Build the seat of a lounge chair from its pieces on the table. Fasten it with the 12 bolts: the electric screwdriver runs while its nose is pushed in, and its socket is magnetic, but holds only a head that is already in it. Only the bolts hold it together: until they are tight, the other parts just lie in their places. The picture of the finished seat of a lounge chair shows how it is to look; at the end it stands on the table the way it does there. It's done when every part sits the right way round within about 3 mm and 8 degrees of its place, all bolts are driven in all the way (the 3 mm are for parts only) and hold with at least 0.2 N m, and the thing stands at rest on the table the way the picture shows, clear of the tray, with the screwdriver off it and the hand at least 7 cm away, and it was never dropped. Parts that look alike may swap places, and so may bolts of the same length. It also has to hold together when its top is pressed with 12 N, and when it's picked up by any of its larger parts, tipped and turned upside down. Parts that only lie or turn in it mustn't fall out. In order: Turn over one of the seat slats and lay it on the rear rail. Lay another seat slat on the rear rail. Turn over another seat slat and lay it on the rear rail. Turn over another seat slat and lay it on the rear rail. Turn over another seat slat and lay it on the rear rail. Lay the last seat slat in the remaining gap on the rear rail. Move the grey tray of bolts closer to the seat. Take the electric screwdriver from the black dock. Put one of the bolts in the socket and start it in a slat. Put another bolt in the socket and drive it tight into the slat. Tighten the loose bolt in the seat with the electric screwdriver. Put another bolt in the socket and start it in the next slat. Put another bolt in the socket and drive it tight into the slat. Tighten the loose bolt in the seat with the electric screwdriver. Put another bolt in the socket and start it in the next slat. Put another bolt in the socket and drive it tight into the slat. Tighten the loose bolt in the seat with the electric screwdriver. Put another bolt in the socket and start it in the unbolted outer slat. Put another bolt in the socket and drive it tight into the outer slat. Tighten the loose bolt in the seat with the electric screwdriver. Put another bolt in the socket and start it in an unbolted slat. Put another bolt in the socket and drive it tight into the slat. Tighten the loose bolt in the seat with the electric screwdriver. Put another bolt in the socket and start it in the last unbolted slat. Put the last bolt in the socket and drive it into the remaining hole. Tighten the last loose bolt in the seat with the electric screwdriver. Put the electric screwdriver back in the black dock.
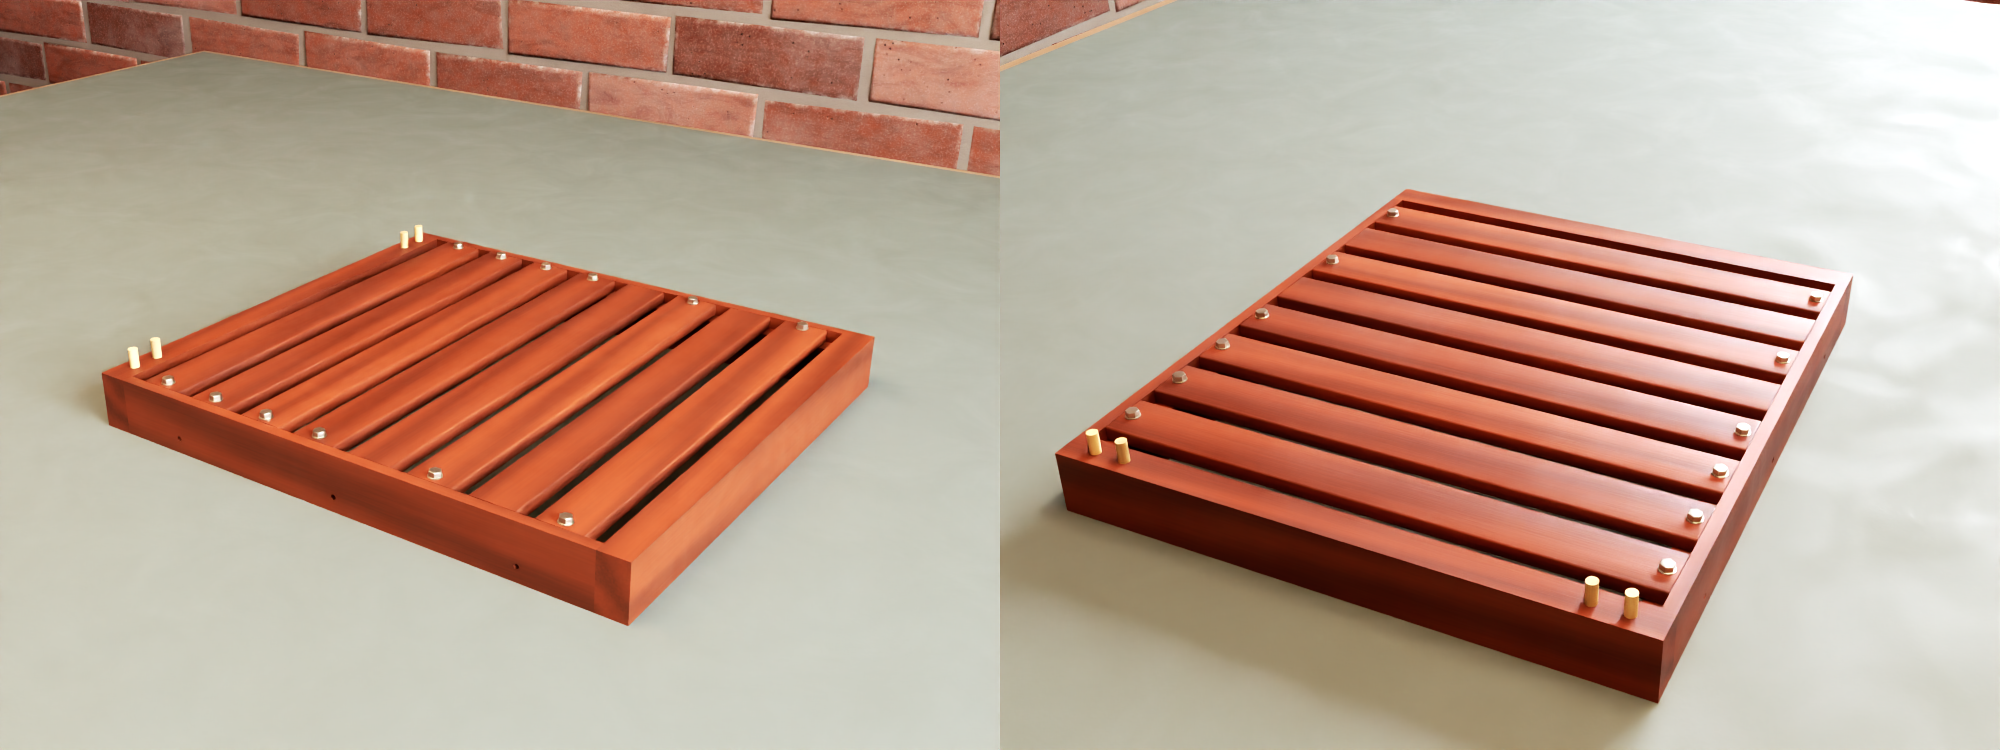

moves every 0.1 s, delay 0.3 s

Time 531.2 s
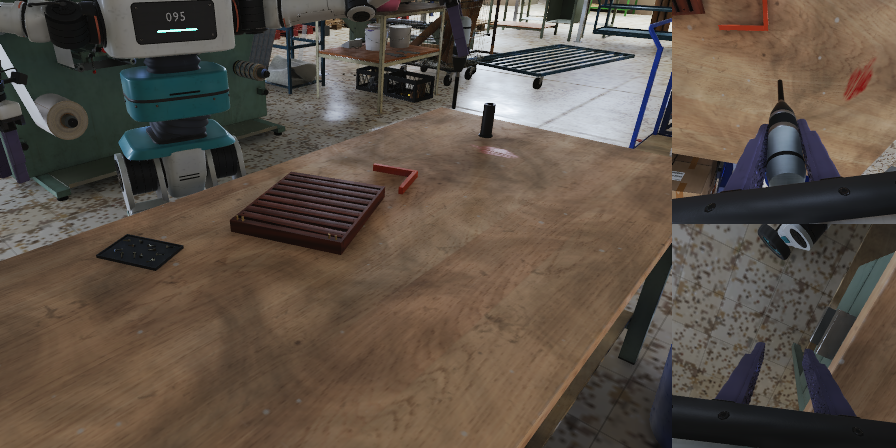C528 R323612511500600501589501454052e266527557 L584556579532594491528500596037e520531633

R498500502 L499499497500501500500
L500499499
hold
R500500500
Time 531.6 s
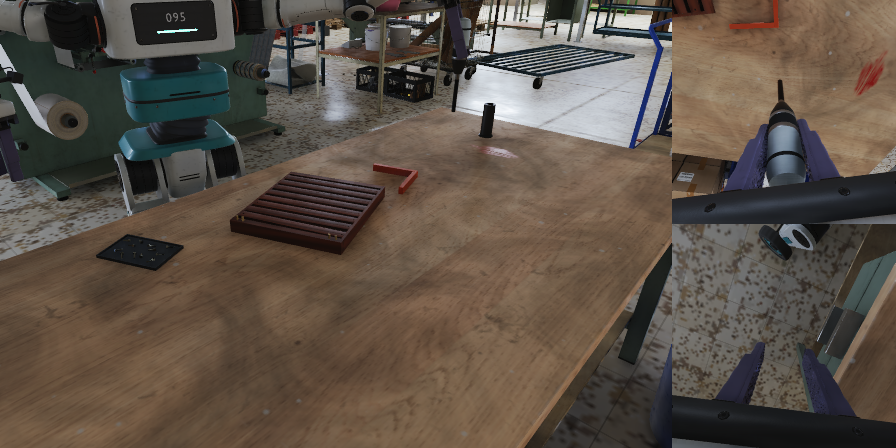C528 R319613514500600501587501450052e265526562 L582556570532594490532499595037e519530628

hold
hold
hold
hold
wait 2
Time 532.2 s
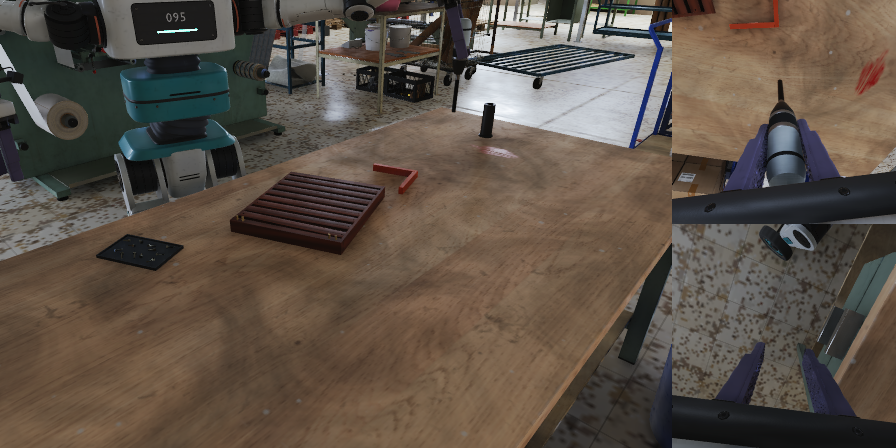C528 R319612514499600501587501450052e265526562 L582556570531594490533499595037e519530627

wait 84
R501500499500502500460
R504501496500506500460
R509502492500513500460
R516504487500522500500
R523505482500531500465
R529506479500538500500
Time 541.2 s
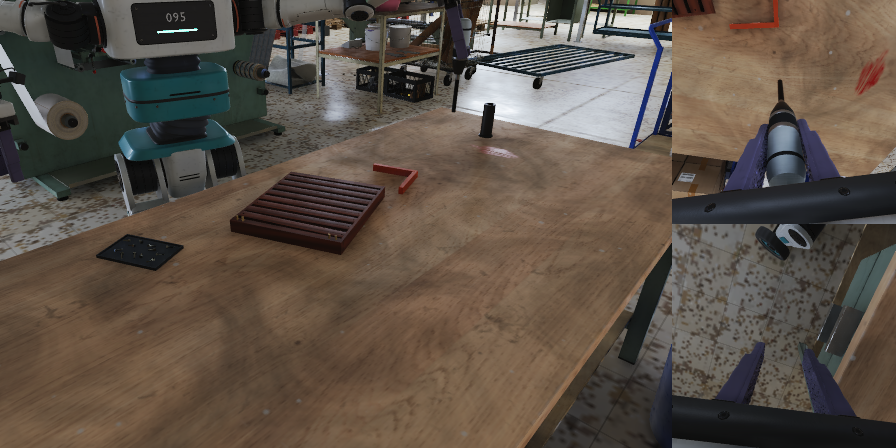C528 R320613513499600501583501445052e265526560 L582556570531594490533499595037e519530627

R533507479500543500500
R535507482499545500500
R536507487499546500500
R535506491499546500500
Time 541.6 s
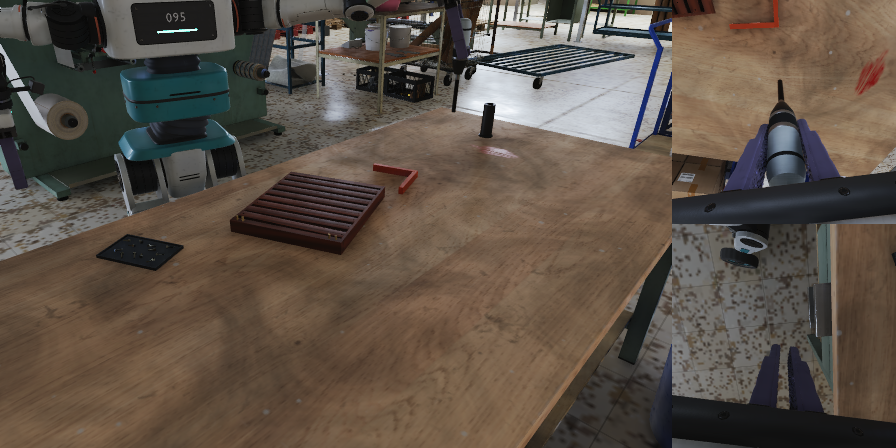C528 R331615505500600502547502412012e268533547 L582556570531594490533499595037e519530627

R535506493499546500500
R535506493499546499500
R534506492499546499500e525515477
R533506490500546500500
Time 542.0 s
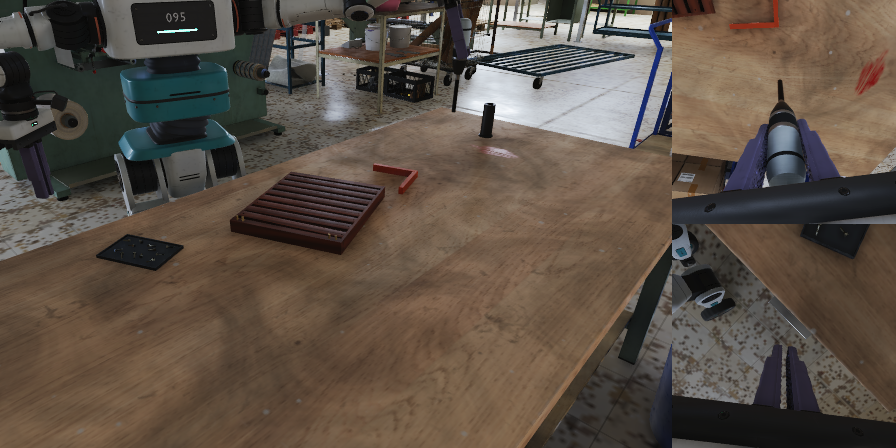C528 R346618500500600501480501402007e277544533 L582556570531594490533499595037e519530627

R534506488500546500500
R535507486499547500500
R535507485499547500500
R535507486500546499500e533513483
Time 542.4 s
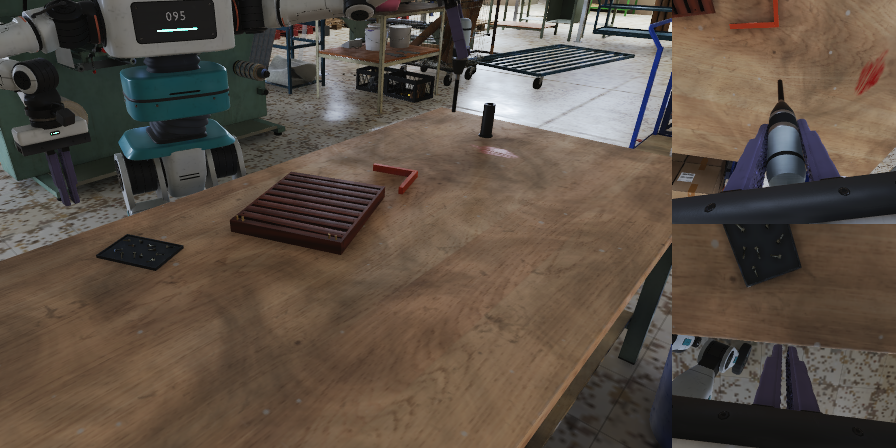C528 R361621496501600500422501438007e289552522 L582556570531594490533499595037e519529627

R535506486499546499500
R535506486499546500500
R532507486499543500500
R528510488499538500500
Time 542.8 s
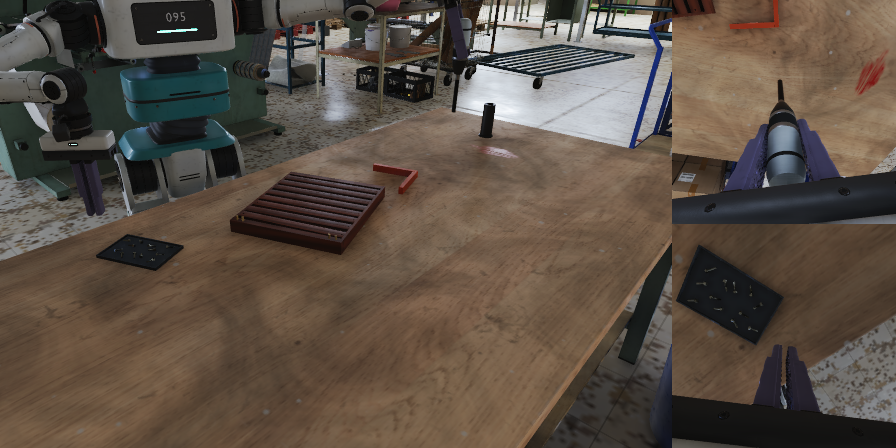C528 R377624490501600500400501503007e304559514 L582556570531594490533499594037e519530627

R523511490499531500500
R517511493500522499500
R510510496500514499500
R504508499
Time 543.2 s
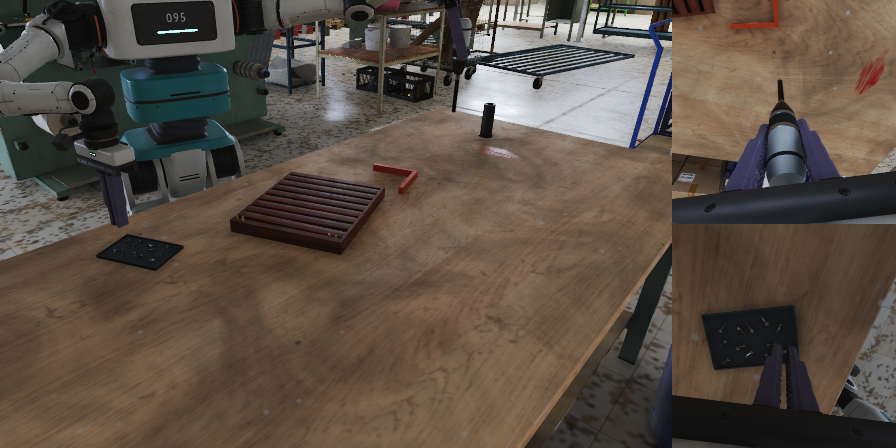C528 R391628485499600499420500560007e319565509 L582556570531594490533499595037e519530627

R501506500499502500500
hold
hold
hold
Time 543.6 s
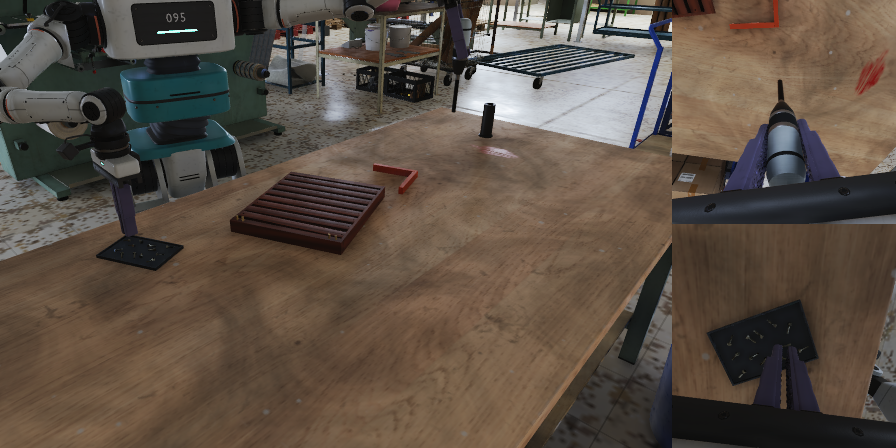C528 R395632483499600499432500574007e324567509 L582556570531594490533499595037e519530627

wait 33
R499500500500500500504
hold
hold
hold
hold
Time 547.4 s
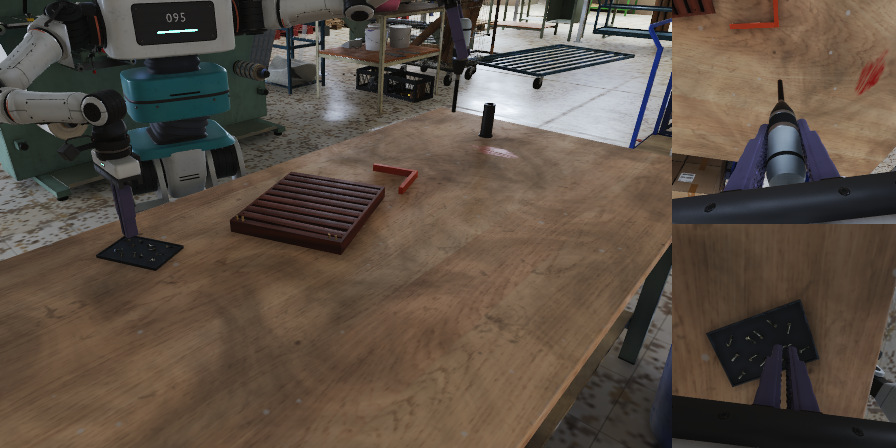C528 R395632483499600499433501574007e324568509 L582556570531594490533499595037e519530627

hold
R497502498500499500500
R493506496501499500500
R491510495501499500500
R491511495501499499500
R492511496
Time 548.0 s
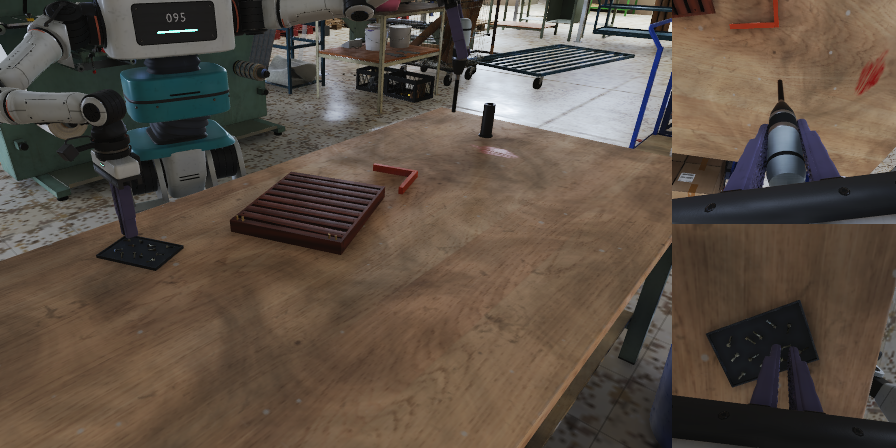C528 R394632483499600499432501574011e324568509 L582556570531594490533499595037e519530627

R496510498500499500500
R499508499
R500506500
R500504500
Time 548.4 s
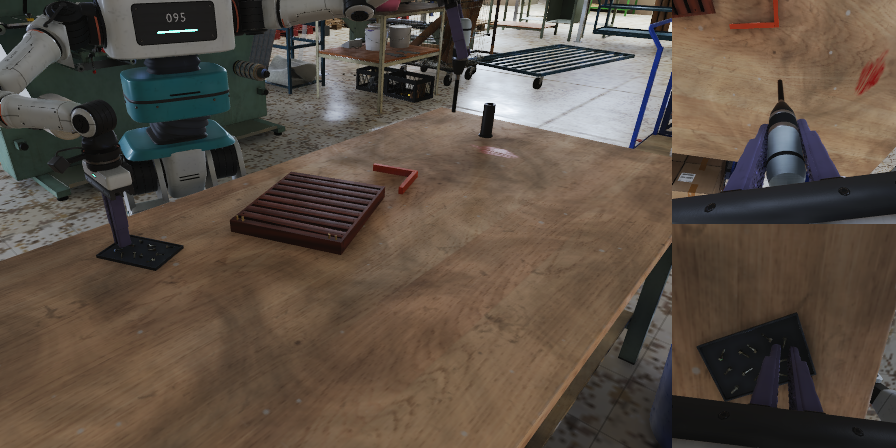C528 R390637481500600500431500573011e321569510 L582556570531594490533499595037e519530627

R500503500
hold
hold
hold
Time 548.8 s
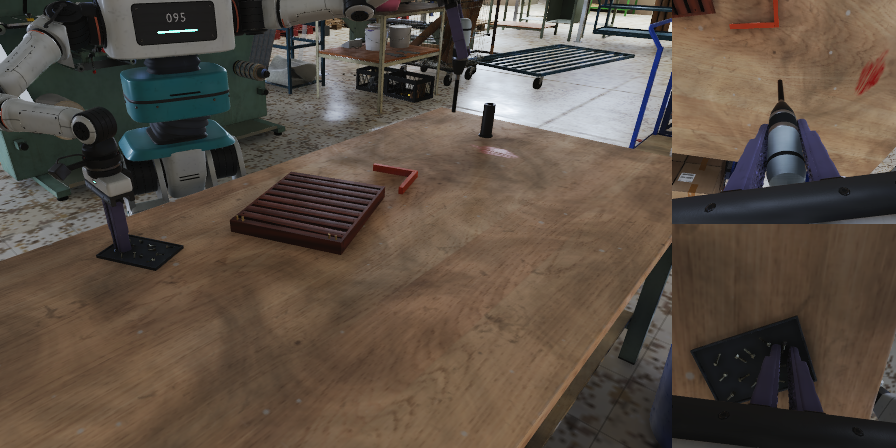C528 R390640481500600500431500572011e321570510 L582556570531594490533499595037e519530627

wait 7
R500502500500500500497
R500501500
R500499500
hold
hold
hold
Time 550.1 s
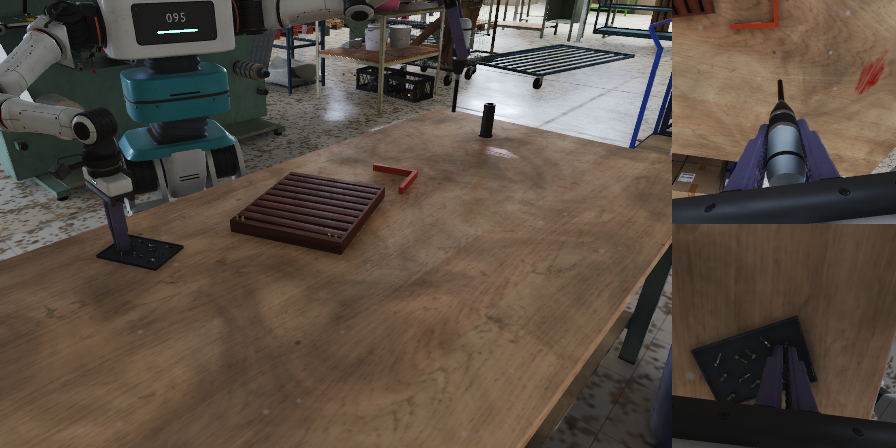C528 R390640481500600500431500572005e321570510 L582556570531594490533499595037e519530627

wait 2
R498500499
hold
R498500498
R498500498
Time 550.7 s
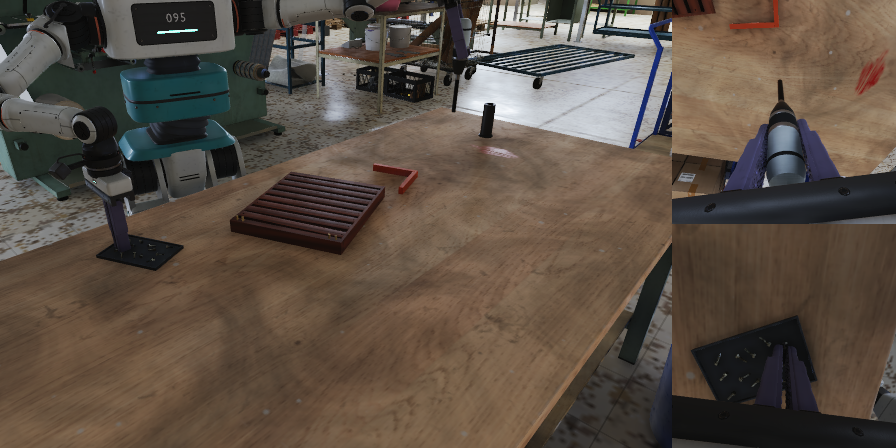C528 R390639481500600500431500572005e321570510 L582556570531594490533499595037e519530627

R498501498
hold
hold
R499500500500500500495
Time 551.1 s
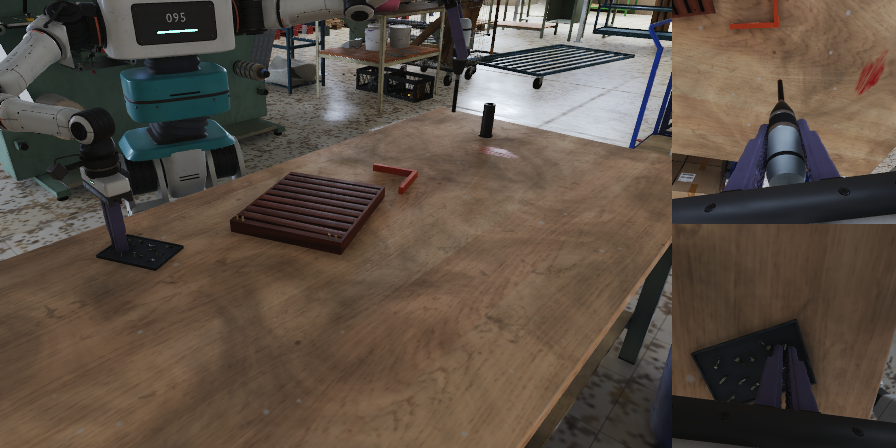C528 R389639480500600500431500572005e321570510 L582556570531594490533499595037e519530627

hold
hold
hold
hold
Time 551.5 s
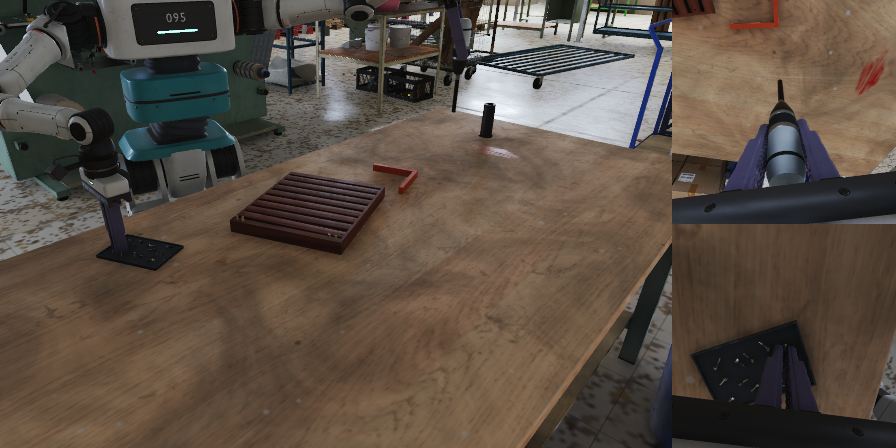C528 R389640480500600500431500572005e321569510 L582556570531594490533499595037e519530627

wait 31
R500499500 L498499499
R500497500 L494499498500501500500
R501494501500499499500 L488499497500502500500
R502491502501497498500 L481500495500503500500
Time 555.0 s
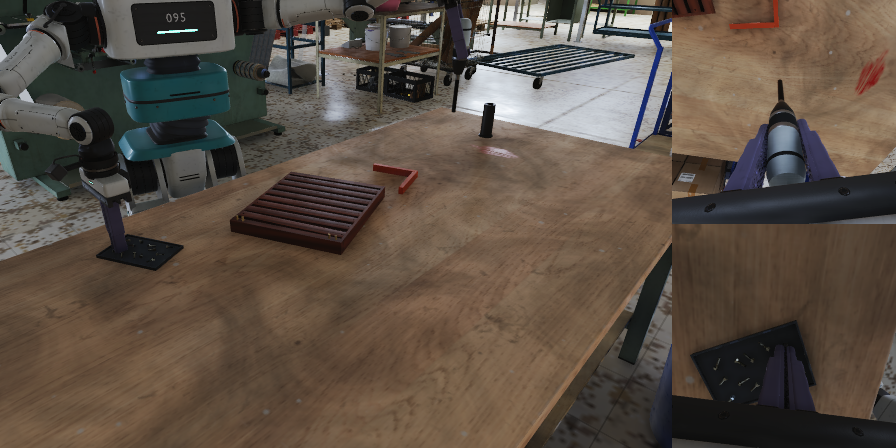C528 R389640480500600500431500572001e321569511 L582556570531594490533499595037e519530627

R503489504501493497500 L474501492500504500500
R506488506502488494500 L467502490500505501500
R510489509503482491500 L462502488500505501500
R514491513504476488500 L459503487500506501500e501502507
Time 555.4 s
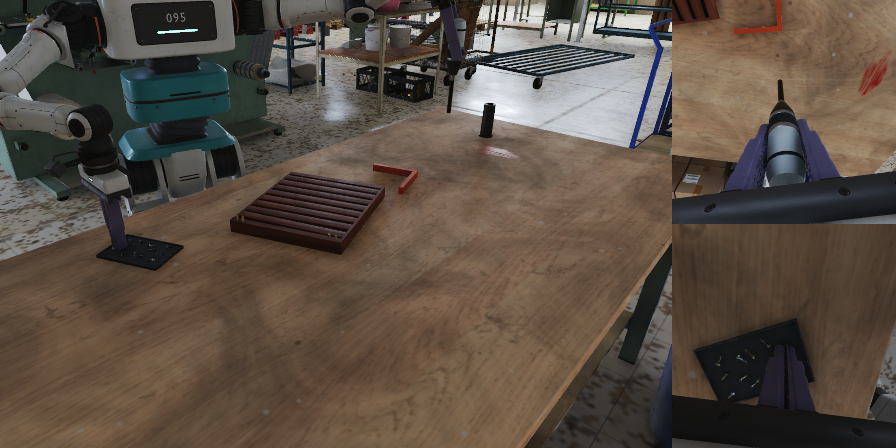C528 R390637480501600500429500571001e320569510 L577557568531594489535499594037e520531629

R516493515503473486500 L458503486500507500500
R517494515502471484500 L457503486500507501500e500496504
R517495516500471482500 L456504486500506501500
R517494516499471481500 L456503486500506501500e499495499
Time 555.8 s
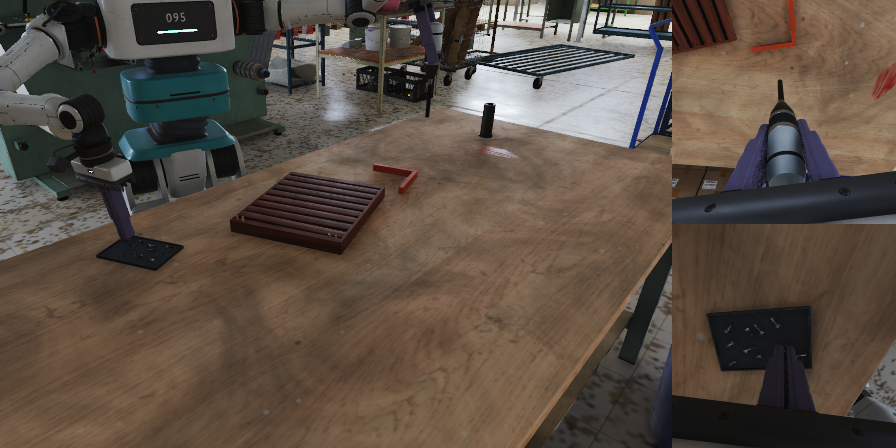C528 R394633484513599506414508550001e317568511 L562558563531594487543499591037e521534633

R517494517498471481500 L456503486500507501500e499492497
R517494516496472480500 L457502486500507501500
R517493515494473479500 L456503486500506501500e498491492
R517494516493474478500 L456504486500506500500
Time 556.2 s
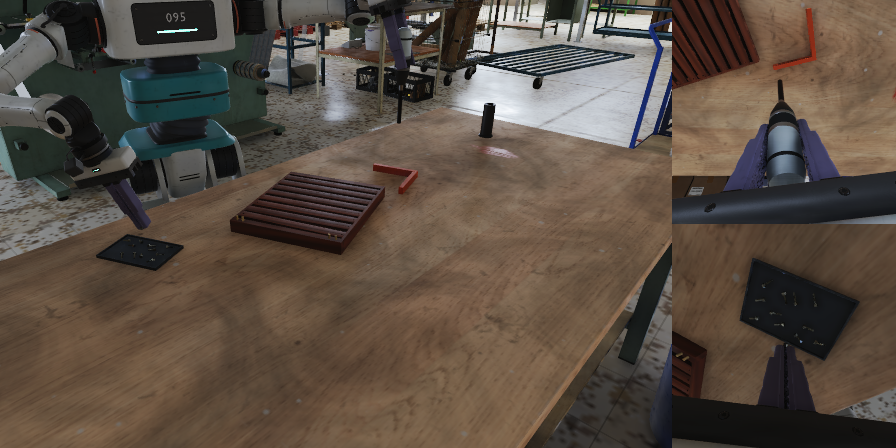C528 R401630491532593517405531509001e312569513 L543560557529594484551499586037e520533634

R517493516492475477500 L457503485500507500500
R517493516490476477500 L456504486500507501500e497493484
R517493516489477476500 L457504487500507501500e496487485
R516493516488478475500 L456502487500507500500
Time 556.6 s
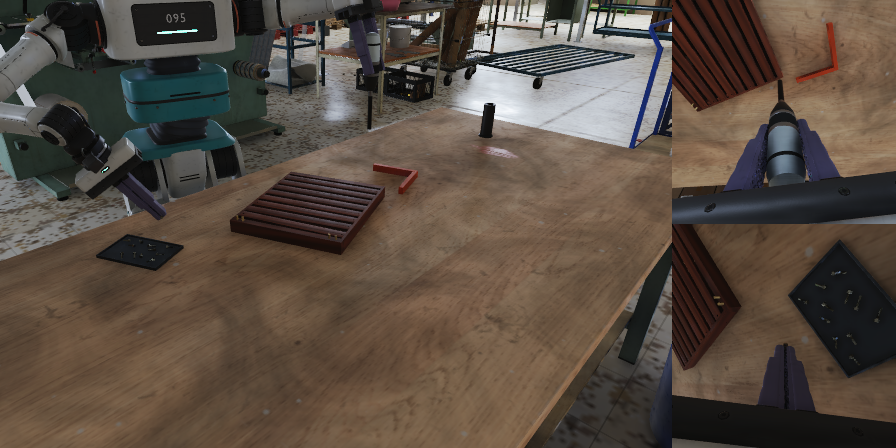C528 R408628498550582528424557469001e309573516 L524562551528594481559499581037e520530630

R516493515487480475500 L456503486500506500500
R516492515486481475500 L456503486500506501500
R516492515485483474500 L457503486500507501500
R516492515484485473500 L457503485500507500500e488490475
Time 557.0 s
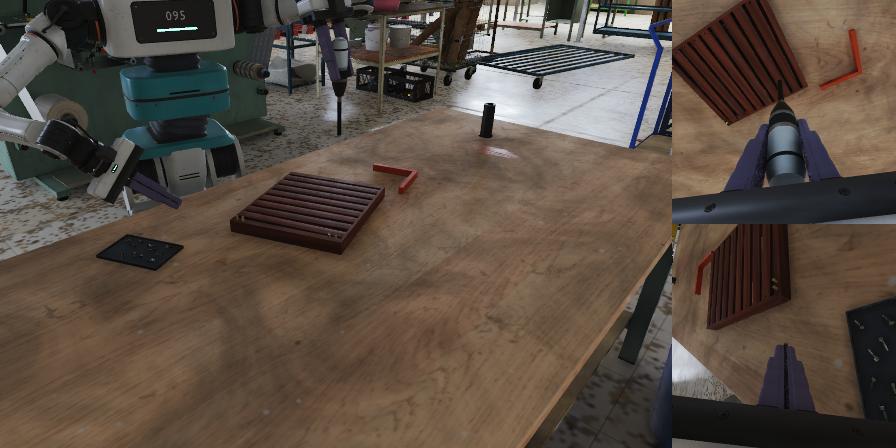C528 R416624505566565537464570438001e308577520 L505564545525594478567499574037e518526623

R515492515483486473500 L456503485500507500500e486483477
R515491515482487473500 L456503486500507500500
R515491515482489473500 L457503486500506501500
R515493515483491473500 L457504486500506501500
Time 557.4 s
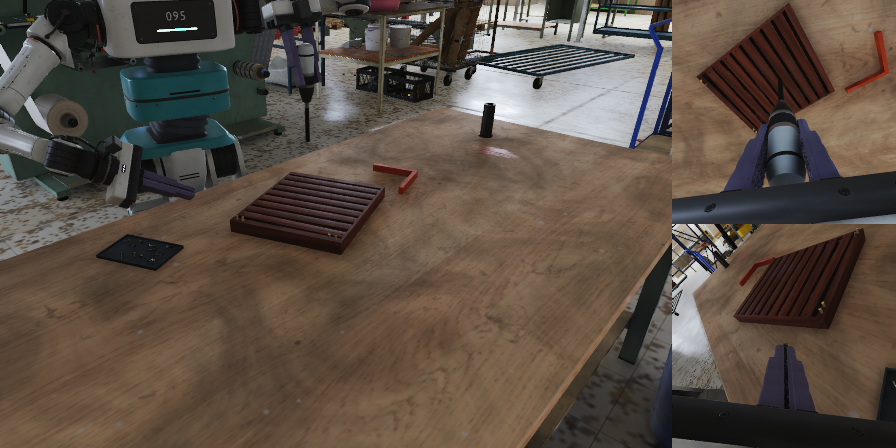C528 R423621511578546543509559420001e309586525 L486566538523594476574499567037e514524611

R516493515484493475500 L457503486500507501500
R517495515486496480500 L458504487499507500500
R517497514490497486500 L461505489499506500500
R515498511494498491500 L465505490500505500500
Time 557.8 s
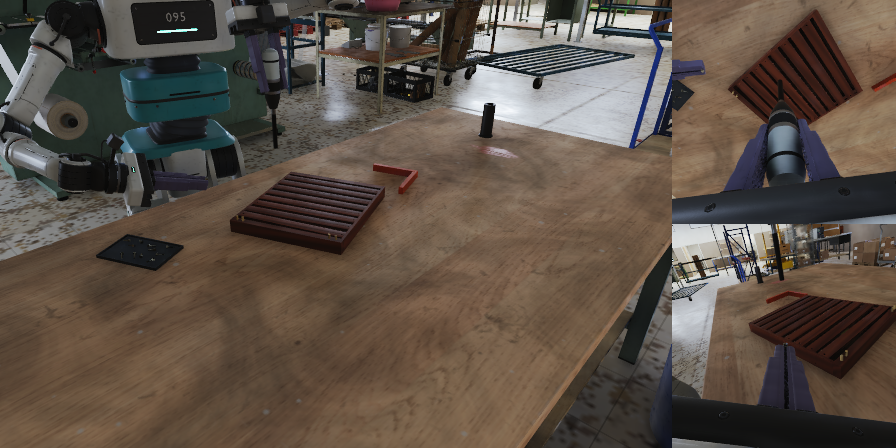C528 R430617518584524548542526413001e314595532 L467568531520595475580499560037e507520599

R512499508497499495500 L471505491500504501500e483497484
R509501505498500498500 L478506493500503501500
R506500503 L486505496500502500500
L493504499
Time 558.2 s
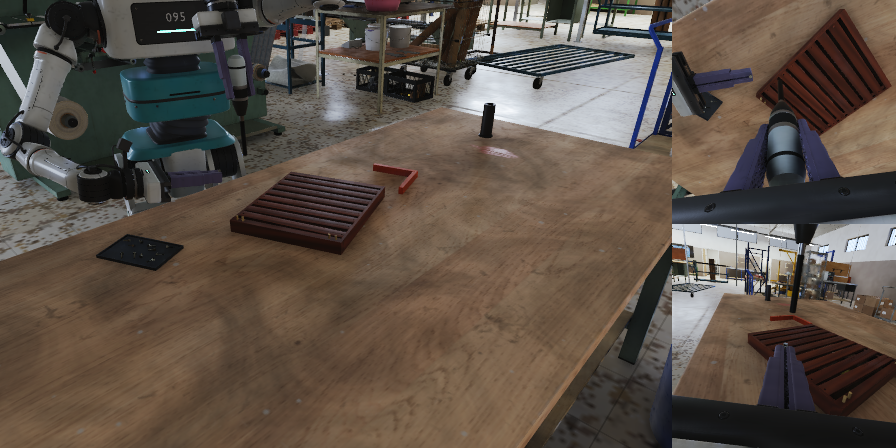C528 R437616524586511550550502413001e320601537 L450571526518595473585499552037e498520588

R500500501 L497502500499501500500
hold
hold
hold
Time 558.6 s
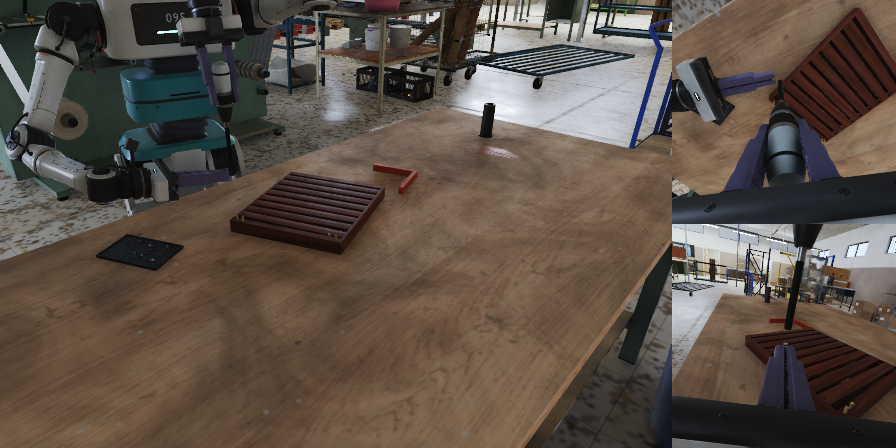C528 R440616525586510549550500413001e321602537 L443573524517595473587499550037e493520584

hold
L500499500
hold
hold
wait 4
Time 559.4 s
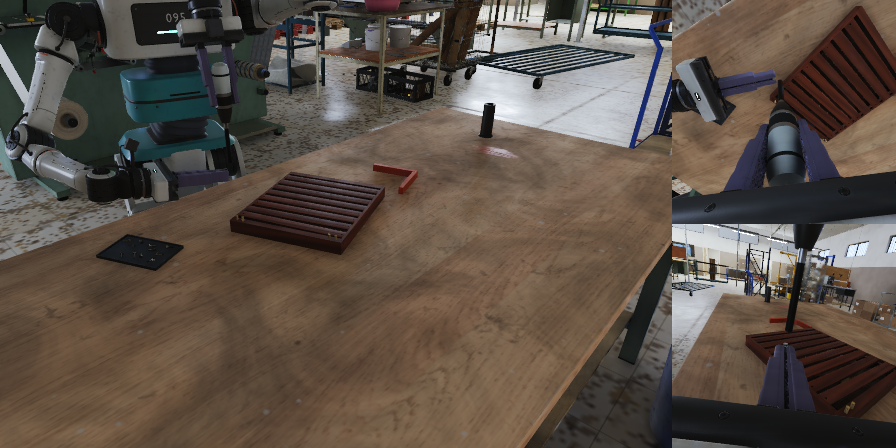C528 R440616525586511549550500413001e321602537 L443574524517594472587499549037e494520584

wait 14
L499499500
L498500499
L496502499
L495505498
L494506498
L496505499
L498504499
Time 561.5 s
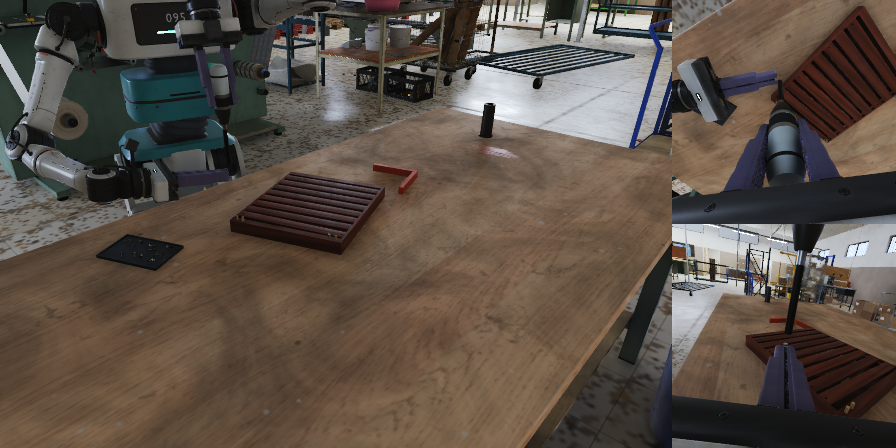C528 R440616525586511549550500413001e321602537 L442575523517594472587499549037e493520584

L499504500
L499504500
R500498500 L500505500
L500506500
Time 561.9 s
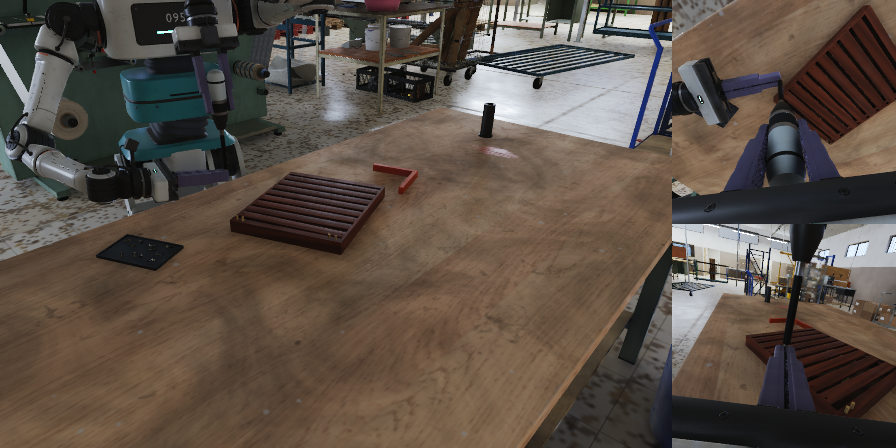C528 R440616525586511549550500413001e321602537 L440577523517594472587499549037e492521582

L500507501
L500506501
L500505500
L500504500
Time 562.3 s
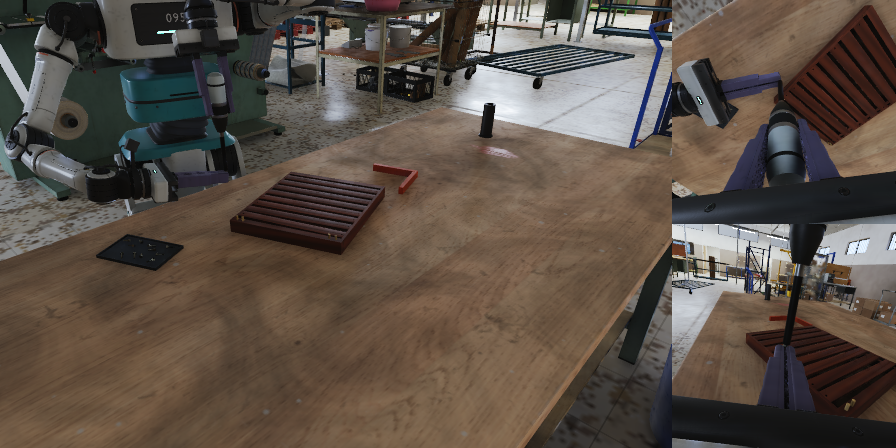C528 R439617525586512549550500413001e321602537 L440579523517594472587499549037e492522582

L500501500
L500499500
L500498500
L500499500
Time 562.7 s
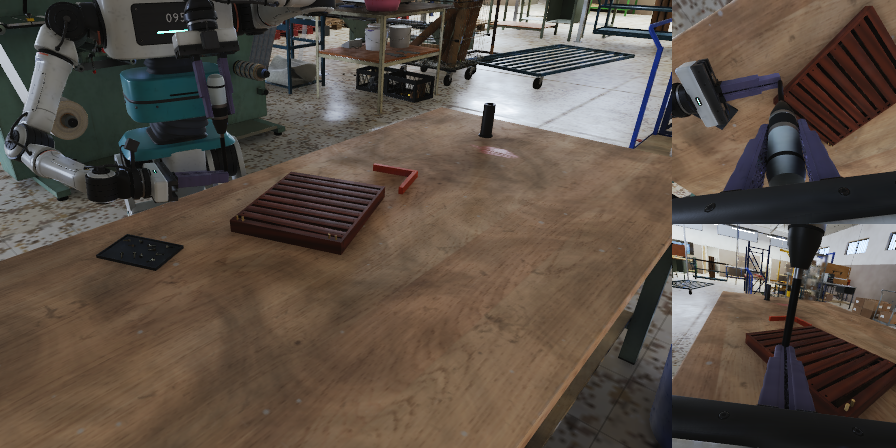C528 R439617525586512549550500413001e321602537 L440579523517594472587499549037e492522582

L500500500
hold
hold
hold
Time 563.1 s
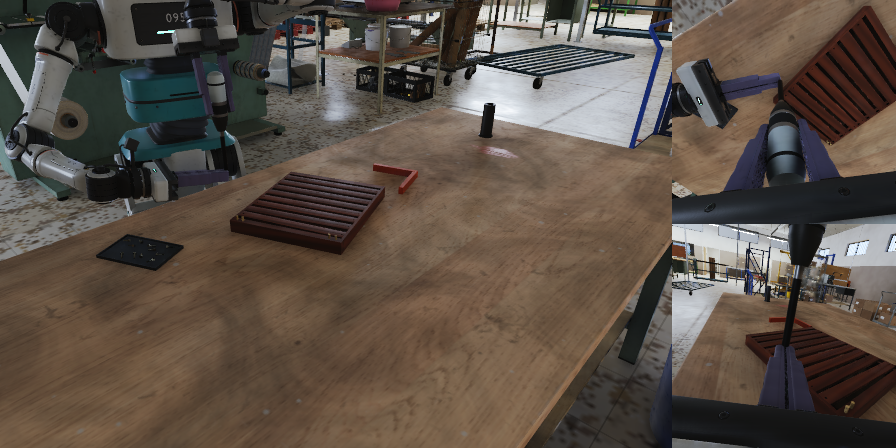C528 R439616525586511549550500413001e321602537 L440578523517595472587499549037e492522582

hold
hold
hold
hold
hold
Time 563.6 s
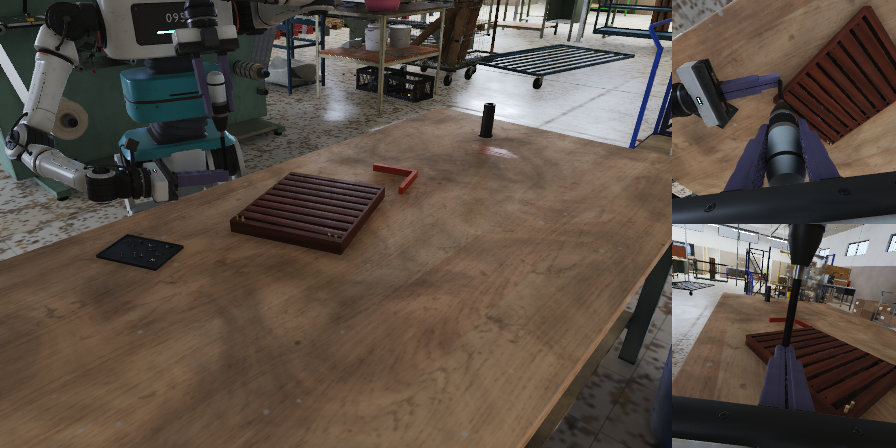C528 R439616525586511549550500413000e321602537 L440578523517595472587499549037e492522582

hold
hold
hold
hold
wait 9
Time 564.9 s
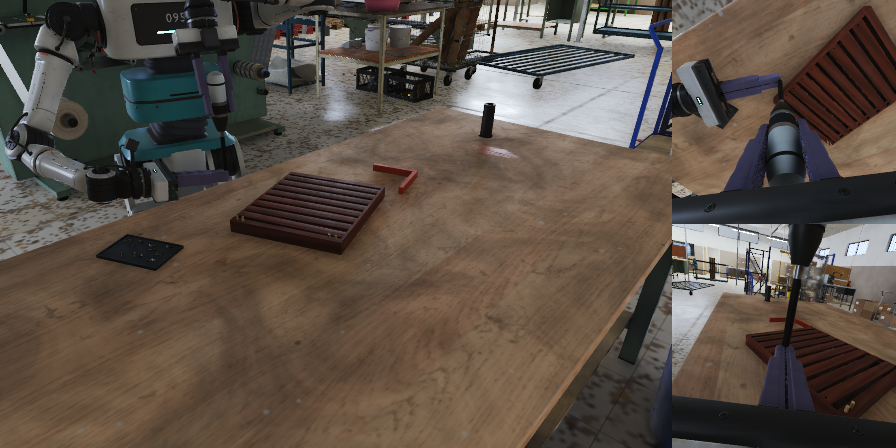C528 R439616525586511549550500413000e321602537 L440578523517595472587499549037e492522582

hold
R500499500500500499522
hold
hold
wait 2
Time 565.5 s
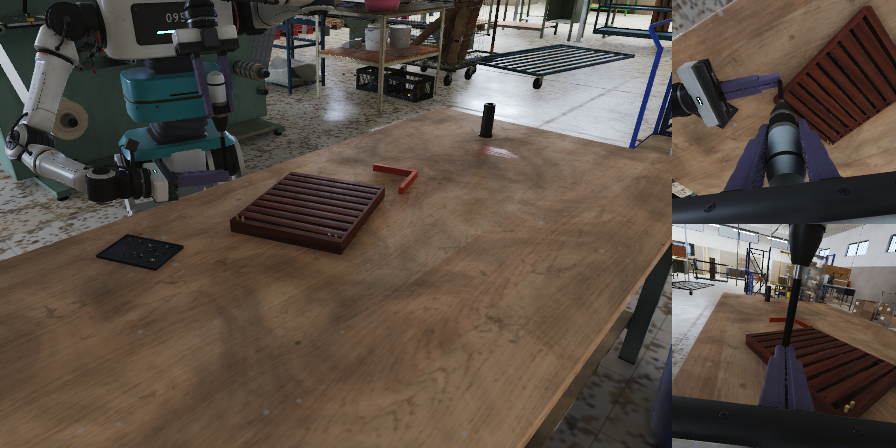C528 R439616525586511549550499413000e321602537 L440578523517594472587499549037e492522582

hold
R499502500
R497501499 L499496501
R495500497501500501500 L500493501
